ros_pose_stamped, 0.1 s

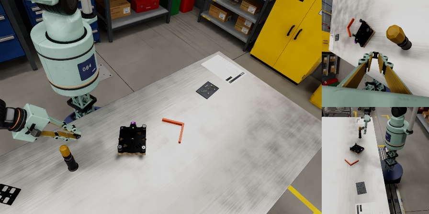R 326 -328 140, 36 53 -76, -24 -74 -63, 23. Base. Camera 876 -629 1011, -26 59 -76, 86 50 9
pose: {position: {x: 0.3264, y: -0.3276, z: 0.1399}, orientation: {x: -0.922, y: 0.179, z: -0.137, w: 0.315}}
gripper: {position: 0.0230}
base: {forward: 0.0000, left: 0.0000, turn_left: 0.000}

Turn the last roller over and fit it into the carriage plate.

pose: {position: {x: 0.3340, y: -0.3127, z: 0.1400}, orientation: {x: -0.894, y: 0.254, z: -0.127, w: 0.348}}
gripper: {position: 0.0096}
base: {forward: 0.0000, left: -0.0001, turn_left: 0.000}
